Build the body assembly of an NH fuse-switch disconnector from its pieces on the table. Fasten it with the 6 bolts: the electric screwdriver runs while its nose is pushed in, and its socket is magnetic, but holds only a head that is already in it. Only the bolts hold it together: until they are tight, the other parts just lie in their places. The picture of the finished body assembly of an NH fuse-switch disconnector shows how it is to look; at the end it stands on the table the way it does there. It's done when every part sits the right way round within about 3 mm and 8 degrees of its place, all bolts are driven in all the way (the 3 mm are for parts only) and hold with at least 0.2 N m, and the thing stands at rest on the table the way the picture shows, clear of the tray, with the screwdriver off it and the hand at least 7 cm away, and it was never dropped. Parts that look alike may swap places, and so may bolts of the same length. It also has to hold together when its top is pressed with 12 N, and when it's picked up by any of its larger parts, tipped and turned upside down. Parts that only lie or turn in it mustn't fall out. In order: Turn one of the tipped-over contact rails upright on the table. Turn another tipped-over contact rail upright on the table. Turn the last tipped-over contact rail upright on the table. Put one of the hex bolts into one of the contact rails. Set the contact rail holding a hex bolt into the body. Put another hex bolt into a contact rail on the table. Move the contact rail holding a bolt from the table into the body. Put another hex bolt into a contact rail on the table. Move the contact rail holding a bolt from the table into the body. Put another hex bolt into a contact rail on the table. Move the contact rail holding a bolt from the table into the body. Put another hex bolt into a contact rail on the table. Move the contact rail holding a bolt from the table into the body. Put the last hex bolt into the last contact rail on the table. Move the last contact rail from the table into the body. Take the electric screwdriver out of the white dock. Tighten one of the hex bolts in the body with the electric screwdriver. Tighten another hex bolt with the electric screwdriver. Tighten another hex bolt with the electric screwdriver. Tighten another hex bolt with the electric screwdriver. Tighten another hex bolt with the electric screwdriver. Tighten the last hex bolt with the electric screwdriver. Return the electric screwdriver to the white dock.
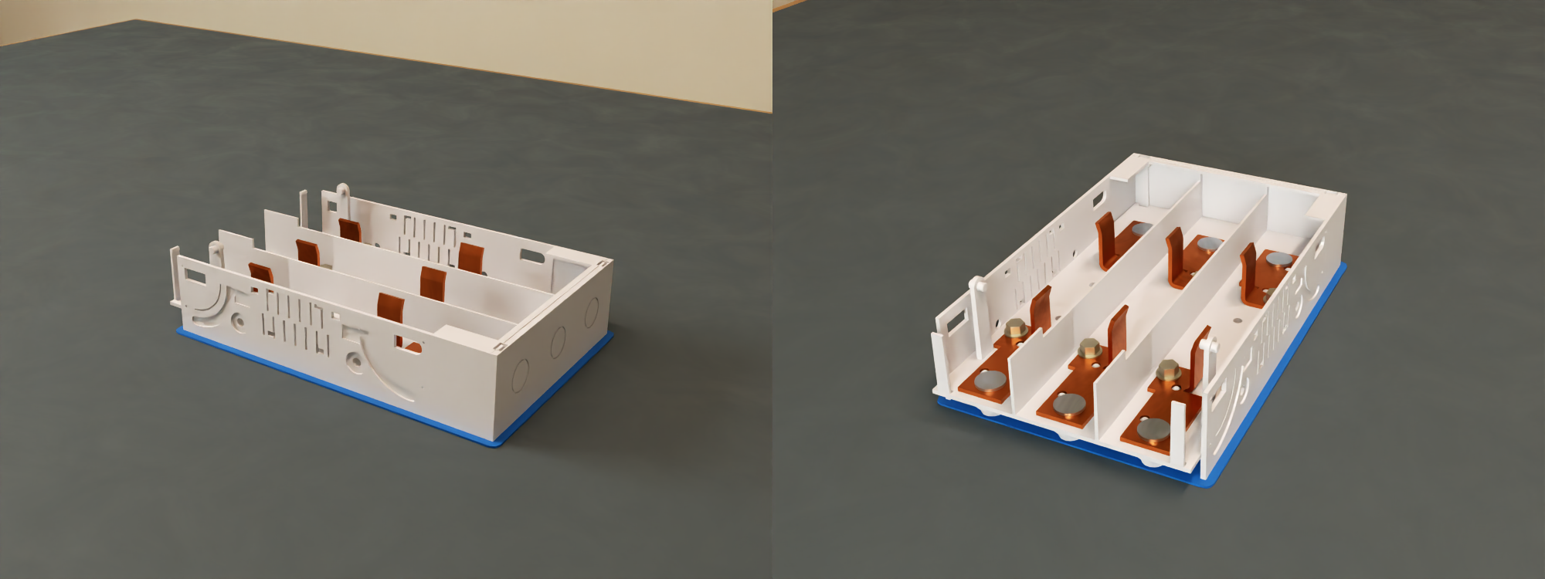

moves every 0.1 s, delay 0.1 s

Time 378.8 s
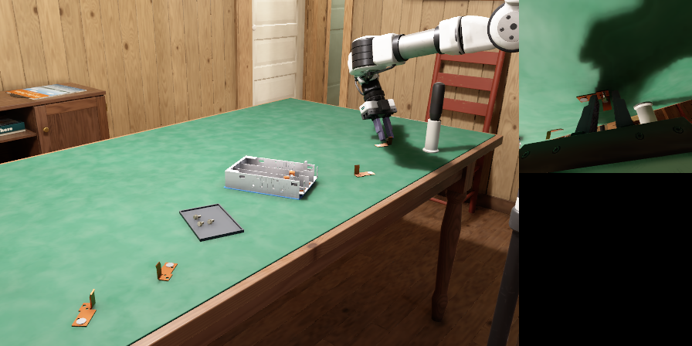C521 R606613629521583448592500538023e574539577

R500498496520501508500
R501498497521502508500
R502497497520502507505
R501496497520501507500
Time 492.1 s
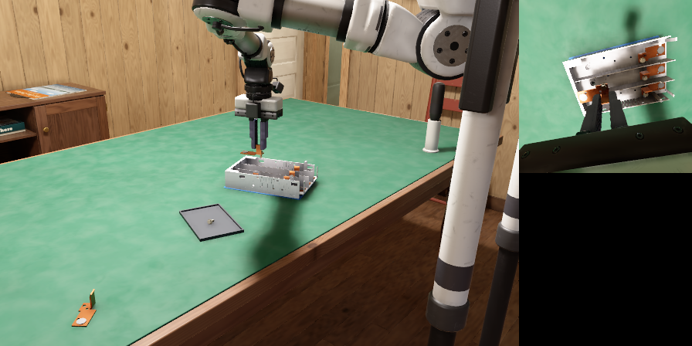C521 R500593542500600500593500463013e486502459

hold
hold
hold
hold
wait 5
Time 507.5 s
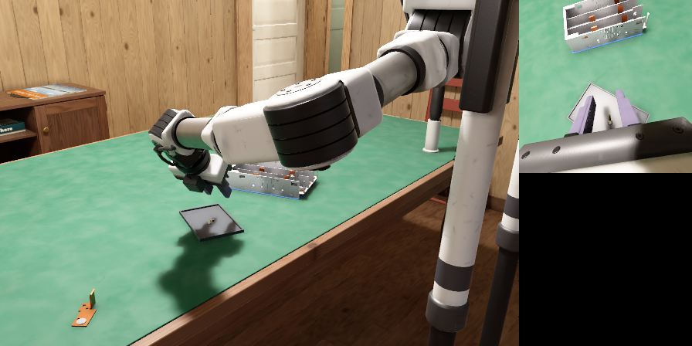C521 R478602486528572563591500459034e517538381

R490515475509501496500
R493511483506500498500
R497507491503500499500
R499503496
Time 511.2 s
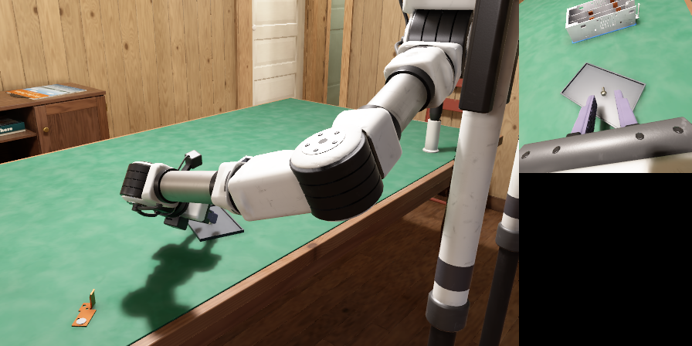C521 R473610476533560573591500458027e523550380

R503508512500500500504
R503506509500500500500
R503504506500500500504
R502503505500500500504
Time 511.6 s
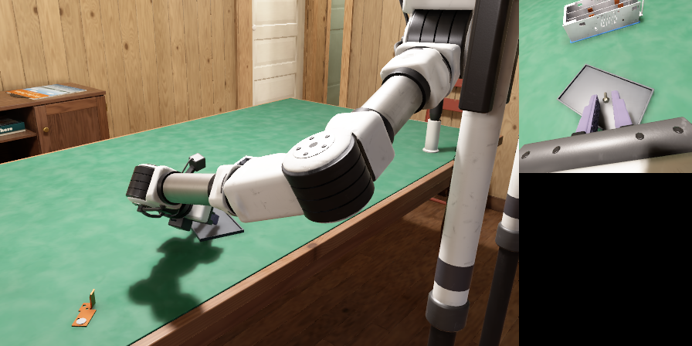C521 R474613480534561572590500457019e521552383

hold
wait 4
R500500500500500500485
hold
hold
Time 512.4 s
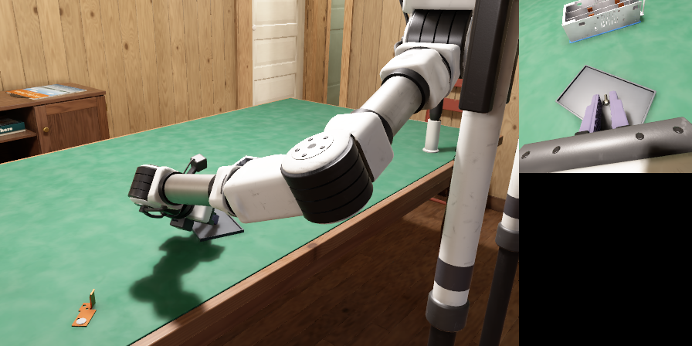C521 R475614481534561572591500458015e521552383

hold
hold
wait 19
R500498500
R499494500
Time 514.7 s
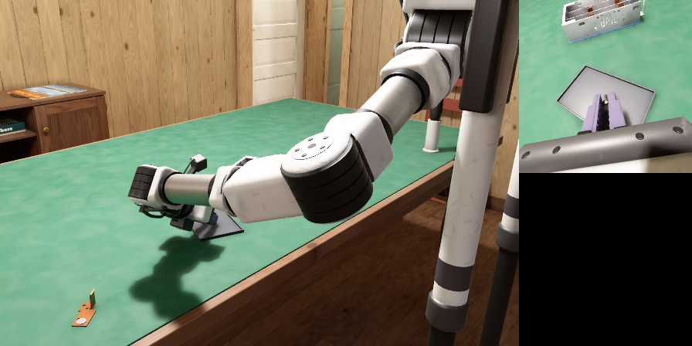C521 R475614481534561572591500457011e521552383

R498489497498498498500
R496486492494496496500
R493488485489492494500
R490492479485488491500
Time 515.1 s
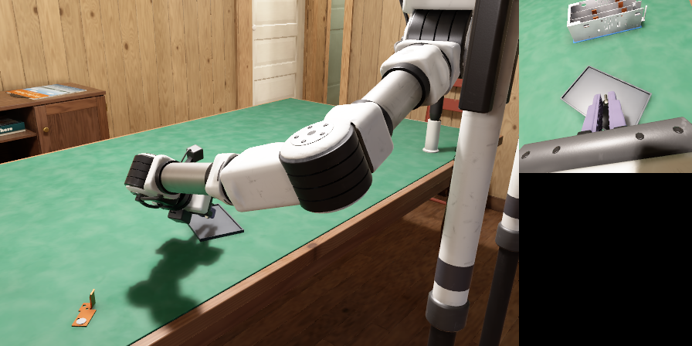C521 R473609479533564570592494462011e520548382

R488496473482485490500
R486498470480483489500
R486499469479481490500
R485500469480480491500
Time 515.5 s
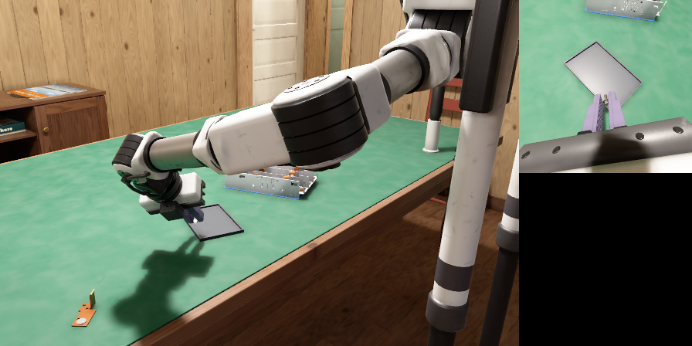C521 R468607467529576558595472489011e517534380

R485500471481481492500
R486500474483482493500
R489500479486485496500
R492500485491490498500
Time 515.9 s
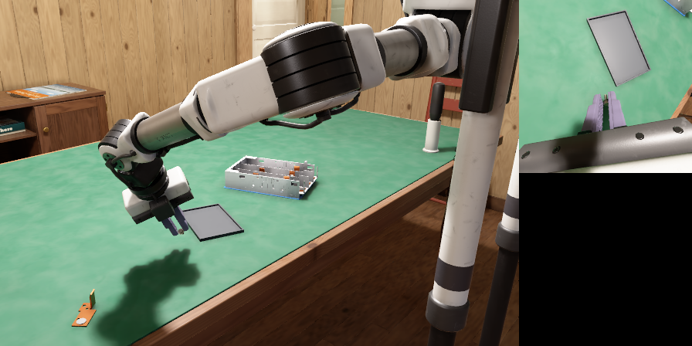C521 R462607455524587543590463524011e514521381

R495500492495494499500
hold
hold
hold
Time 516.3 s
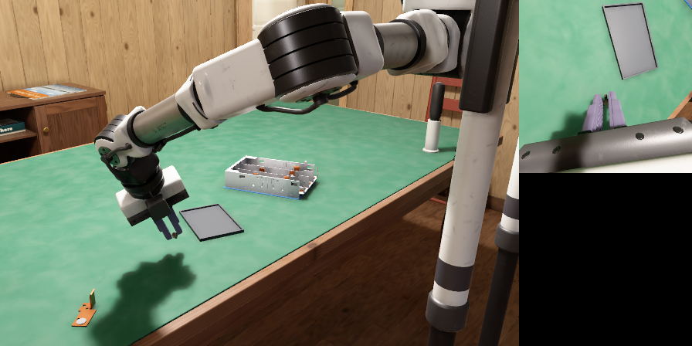C521 R460607452522590539587464534011e514517381

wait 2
B500505500
B500514500
R499500499 B500523500
R499500498500500499500 B500530500
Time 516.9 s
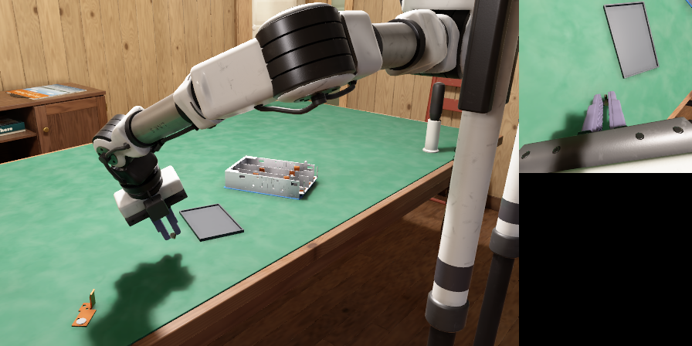C521 R459607451522590539587465533011e512517380

B500532500
B500530500
B500525500
B500517500
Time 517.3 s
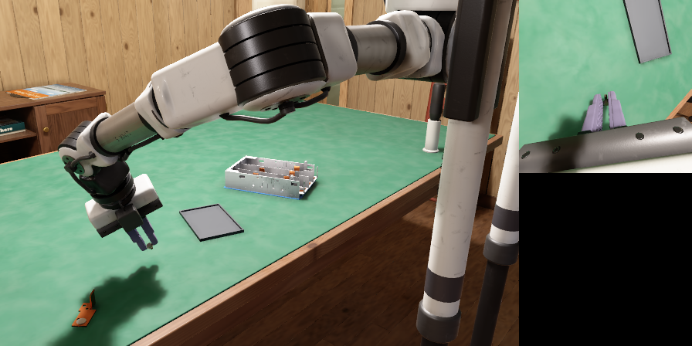C521 R449607439522589539587464533011e501516368

hold
R501500501
hold
hold
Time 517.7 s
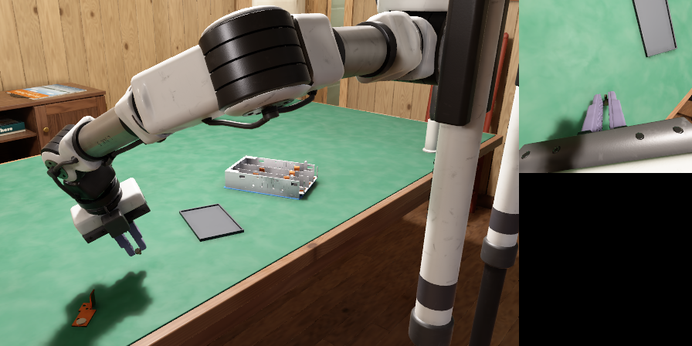C521 R447607437522589539587464533011e500517367

hold
hold
hold
hold
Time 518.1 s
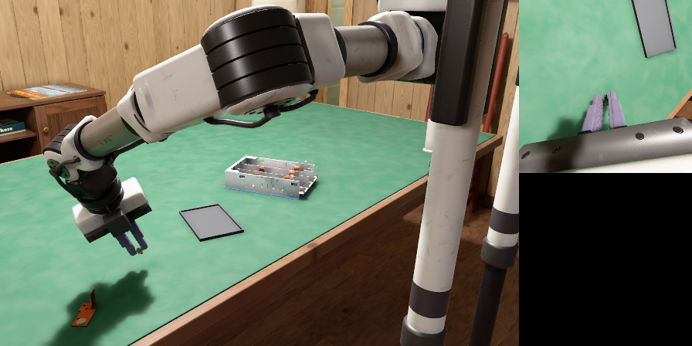C521 R447607438522589539587464533011e500517367

hold
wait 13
R500500499499499500500
R498500496497497499500
R495500491495493499500
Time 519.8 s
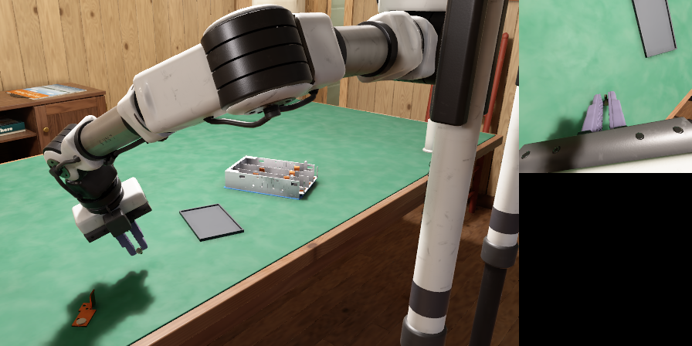C521 R447607437522590538587464534011e500516367

R492500483490487498500
R490499475486482497500
R487498471483478498500
R485498469482476499500
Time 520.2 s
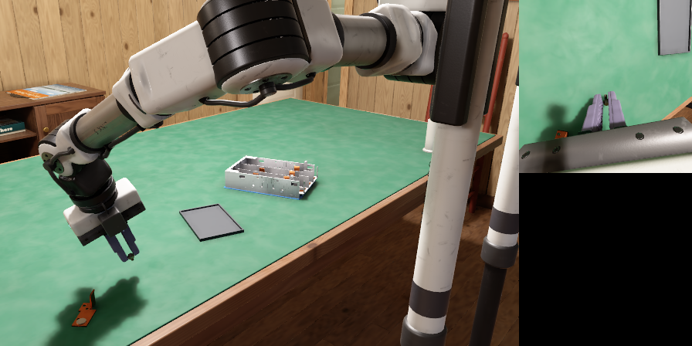C521 R444607430519594530578467554011e499510369

R484498468483475500500
R484498468484475501500
R485498470485476502500e498490505
R487498474486479503500e501501499
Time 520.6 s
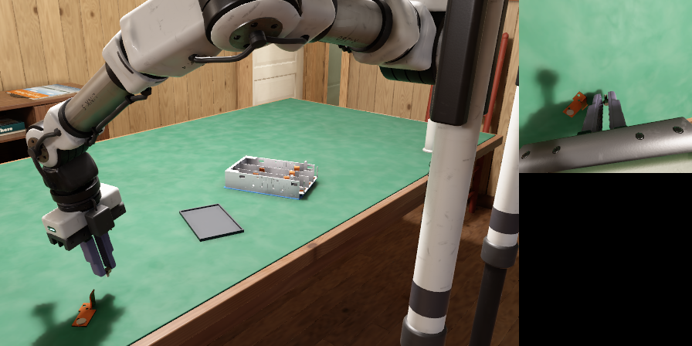C521 R437606417512599511551484584011e497500373

R491499481490484503500e502505497
R494499489494490502500
R497499495
R499499499499499500500
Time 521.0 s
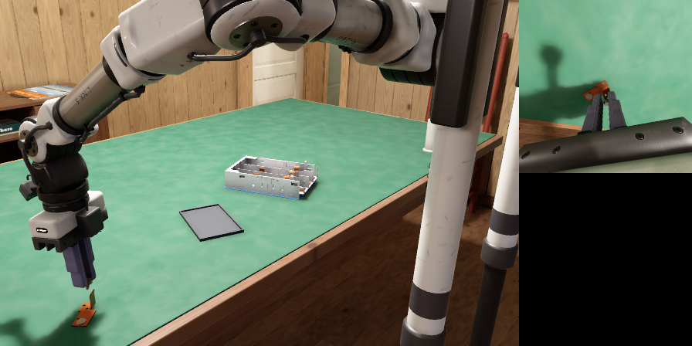C521 R433606408507600498529500596011e497501373

hold
hold
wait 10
R500501500
R499504501
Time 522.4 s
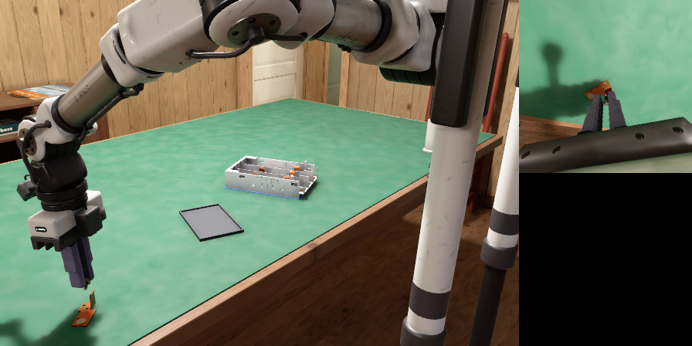C521 R433605408507600497528500596011e497500373

R498507502500501500500
R497512502
R496515501500501501500
R497513501500501501500
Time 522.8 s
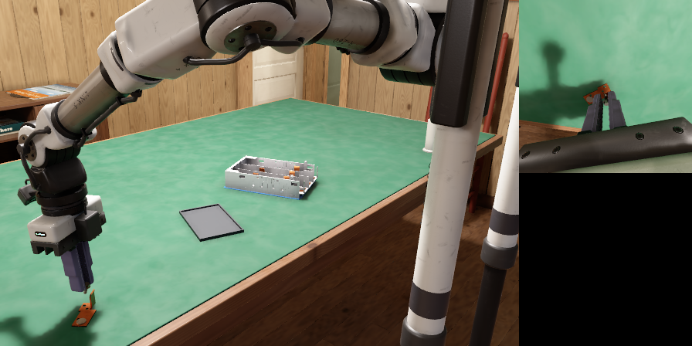C521 R432609409508600497529500596011e495502374

R498508501500501500500
R499504500500501500500
hold
hold
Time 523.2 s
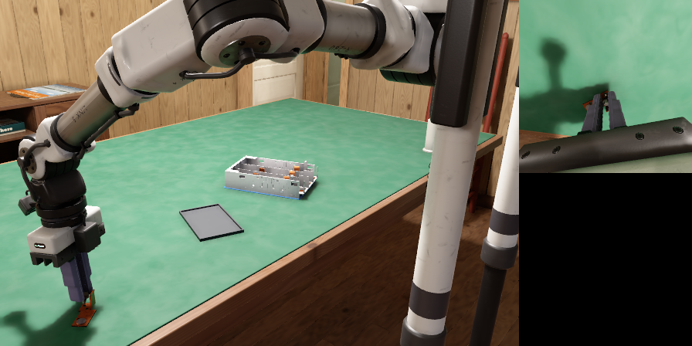C521 R431613409507600497531500595011e494505375

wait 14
R500501501
R500503501
R500504500
R500504499
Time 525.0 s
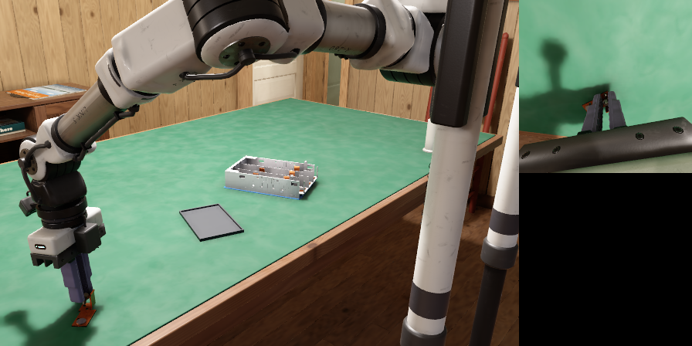C521 R431613409507600497531500595011e494506375

hold
hold
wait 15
R501502500499500497500
R501502500498500492500
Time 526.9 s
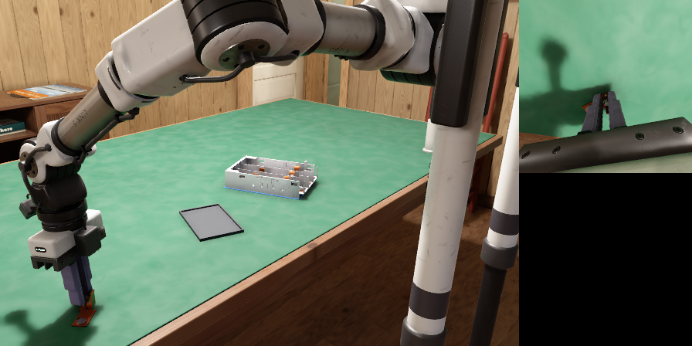C521 R431614409507600497531500595011e494506375

R501502500497500489500
R501502500496500488500
R500502500496500488500
R500502500496500488500
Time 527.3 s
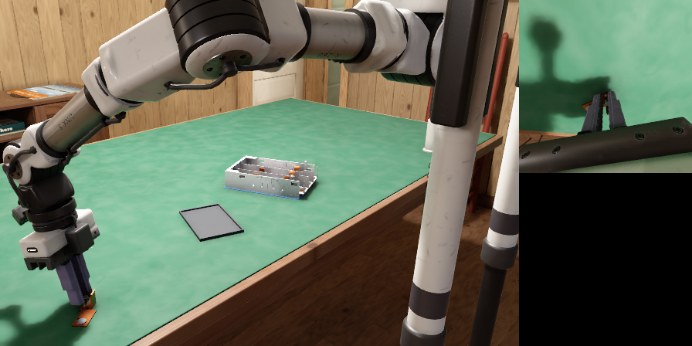C521 R431614409521598493531500595011e489510380

R499502500496500489500
R499502500497501490500
R499501500498500494500
R500501500499500498500
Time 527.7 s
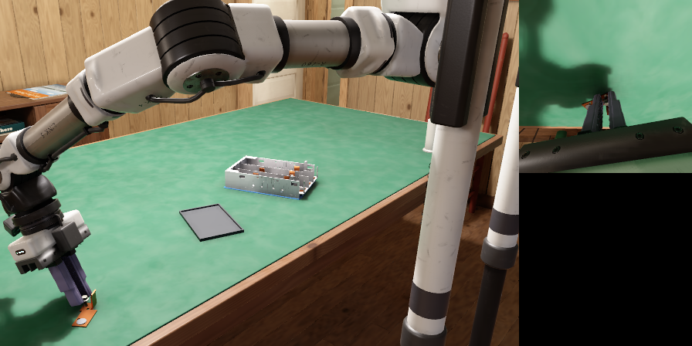C521 R431614409537592488531500595011e483516389

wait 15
R500501500500500500514
R500501500500500500506
hold
hold
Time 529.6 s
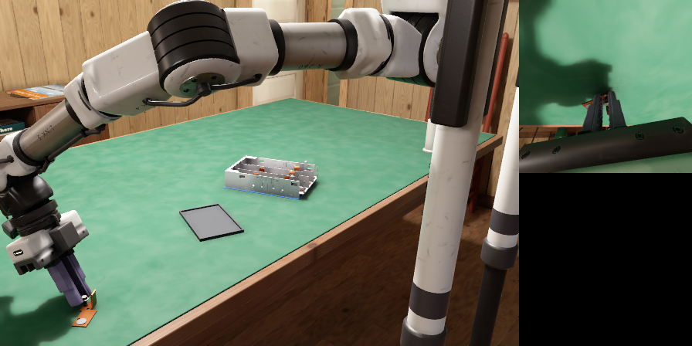C521 R431614409539591487531500595011e482516390

hold
R500499500500500500503
R500497500500500500506
R501495500500498503500
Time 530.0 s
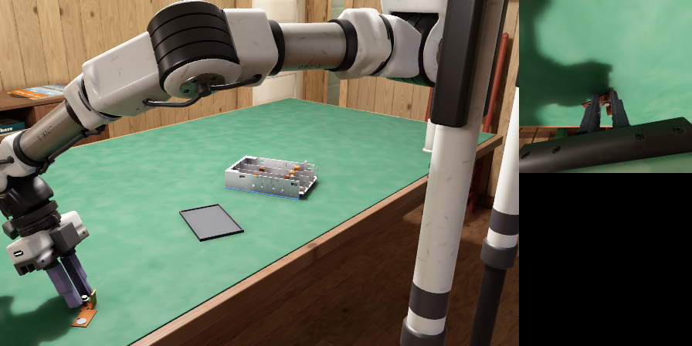C521 R431615409539591487531500595017e482516390

R503495499501496508500
R505496498502494513500
R506497498503492517500
R507496499504490518500
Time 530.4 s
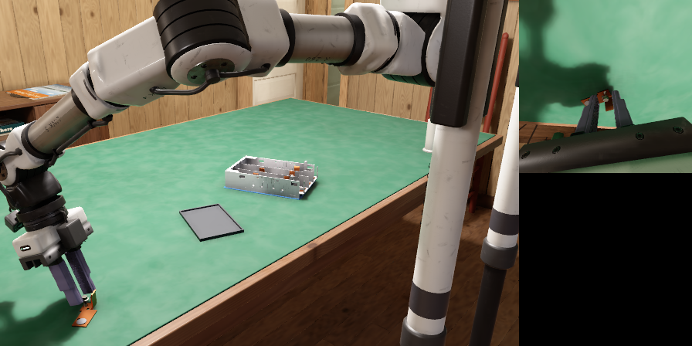C521 R432613409530595490526502597023e486511384

R507496500504490518505
R506498500504492515500
R504501500504494510500
R502503499502497505500
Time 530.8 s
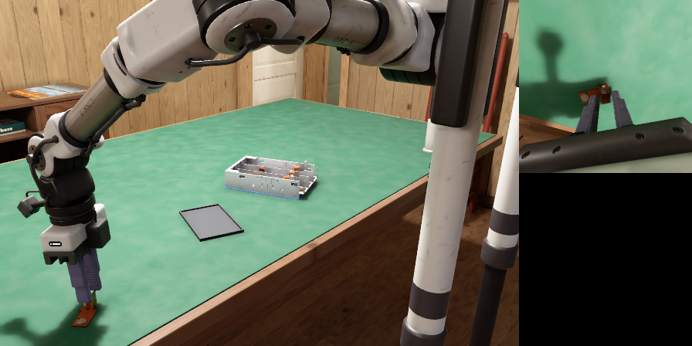C521 R435611409505600498512502599023e496501373

R501504500501499502497
hold
R500501500
hold
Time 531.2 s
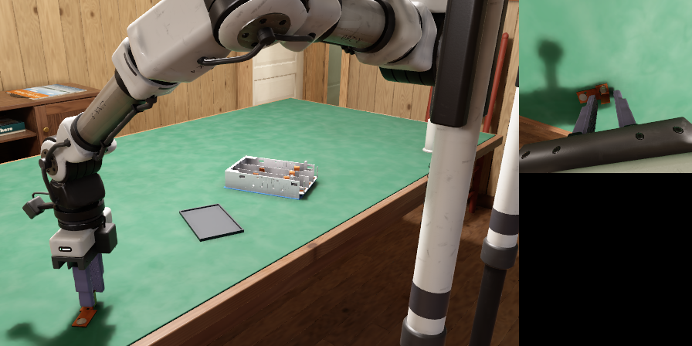C521 R435613409500600500509500600028e498501371

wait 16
R500500500500500500493
hold
hold
R500500500500500500504
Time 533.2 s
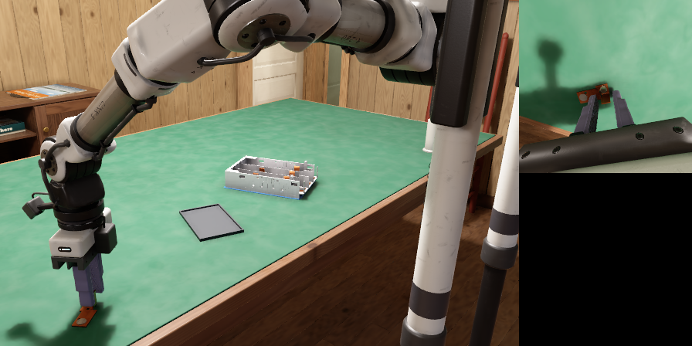C521 R435613409500600500509500600024e498501371

R500500500500500500493
hold
hold
R500500500500500500494
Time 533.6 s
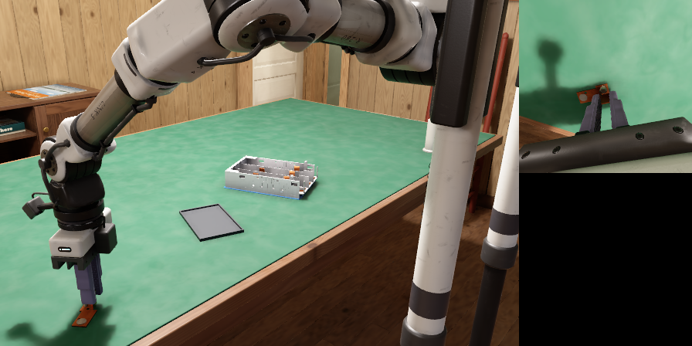C521 R435613409500600500509500600014e498501371

hold
hold
R500500500500500500495
R500500500500500500504
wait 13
R500499500
R500497500
R500494500
R501490500e504496497
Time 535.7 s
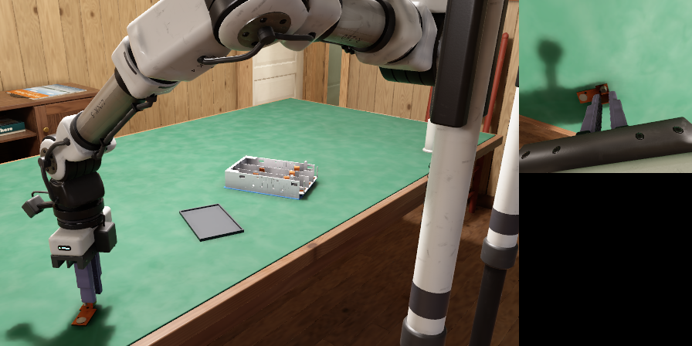C521 R435612409500600500509500600013e499500371

R502485502500501500500e507498493
R503481506500502500500e508498492
R506477514500505500500
R511475524500509500500
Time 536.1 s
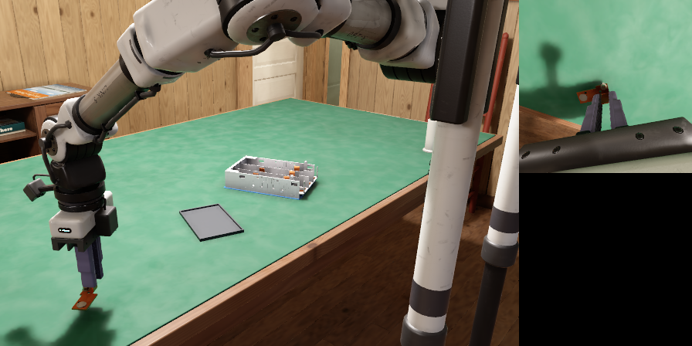C521 R436605410500600500511500599013e501499369

R516476534500513500500e501486505
R519479541500516500500e499498502
R519480545500517499500
R520482546500516499500
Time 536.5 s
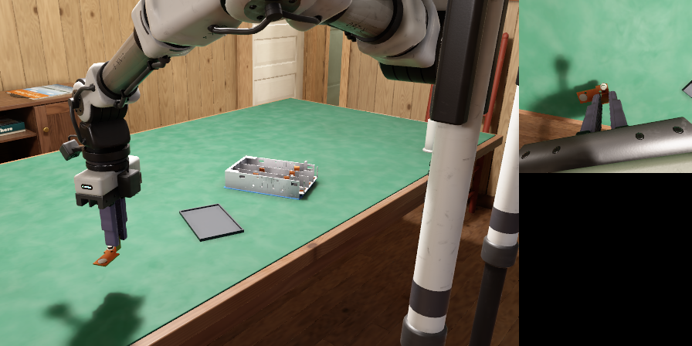C521 R443595426500600500532500595013e502494370

R522486547500517500500e489493514
R523491546500518500500
R524496547500518500500
R524499548501518500500
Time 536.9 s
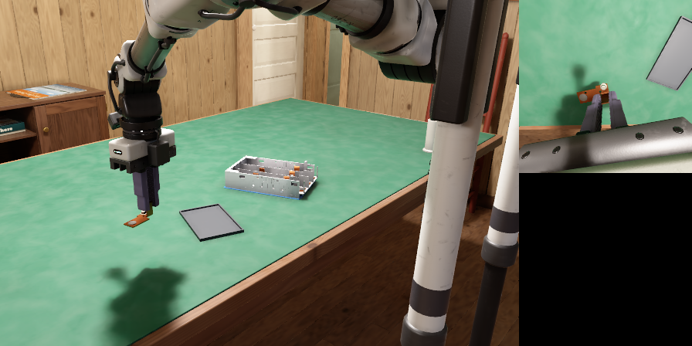C521 R453589446500600499555501583013e497491376

R523500549501518500500
R523501550500518499500
R523501550500518499500
R523500550500518500500
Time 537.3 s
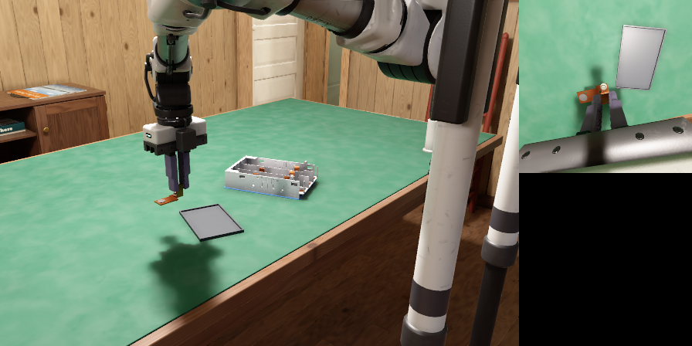C521 R464590470500600499578500563013e486492391

R524499549501518500500
R524499548501518500500
R523499548500518500500
R522499549500518500500
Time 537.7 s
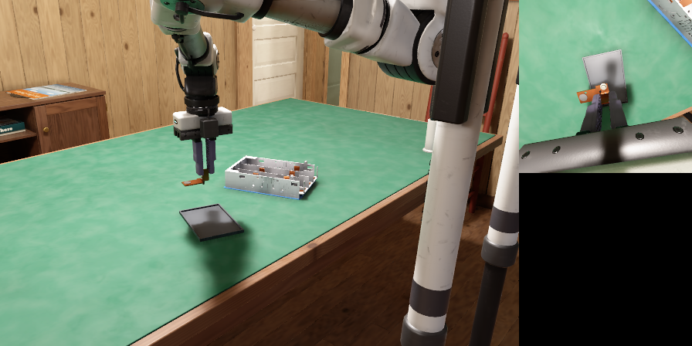C521 R473589488500600500590500543013e480494403

R522499549500518500500
R522499548501518500500
R523500548501518500500
R523501549501518500500
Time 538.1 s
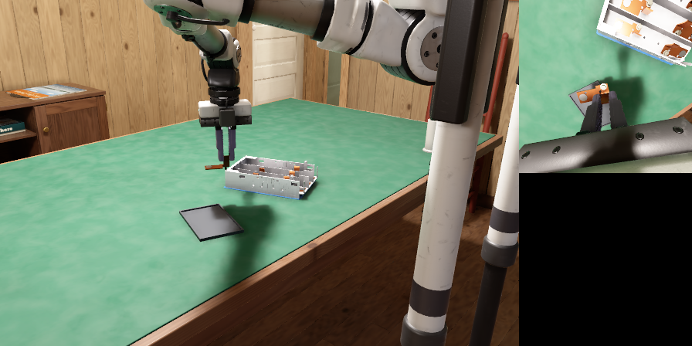C521 R483589509500600500599500517013e474497423

R523503549500518500500
R523505548500518501500
R523506549501518501500
R522505548501518500500
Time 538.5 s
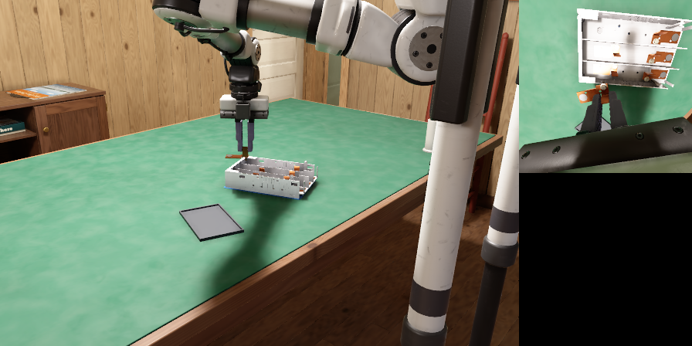C521 R493591530500600500599500489013e473501445

R521505545500517500500
R518505539500514500500
R513504528501510500500
R508503517501507500500
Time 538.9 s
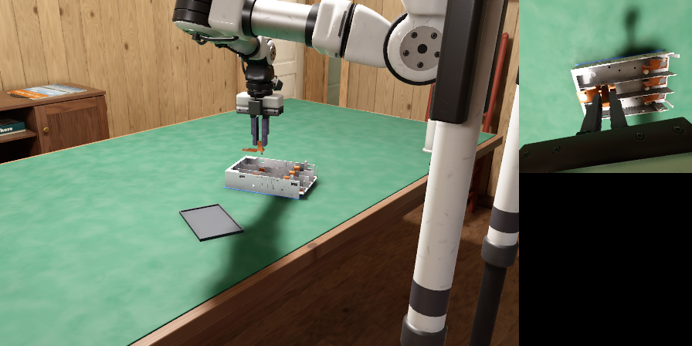C521 R502593550500600500594500465013e477507467

R503501508
hold
hold
hold
R500500500
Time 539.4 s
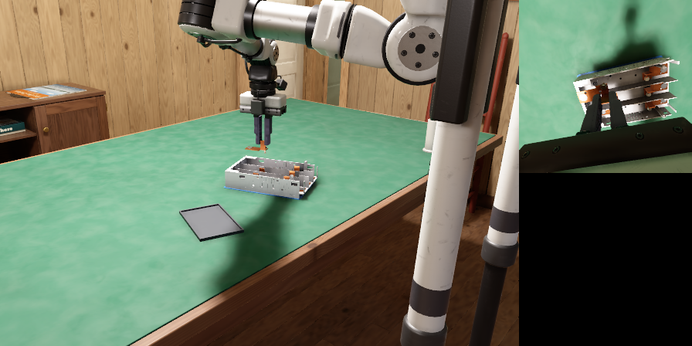C521 R503594552500600500593500462013e478508469

hold
hold
hold
hold
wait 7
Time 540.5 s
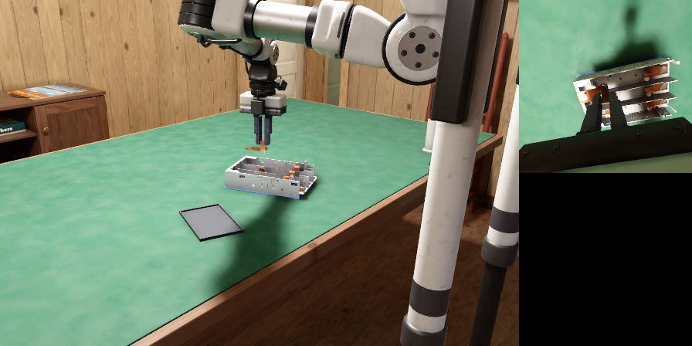C521 R503594552500600500593500463013e478508469

hold
hold
hold
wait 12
R502506499
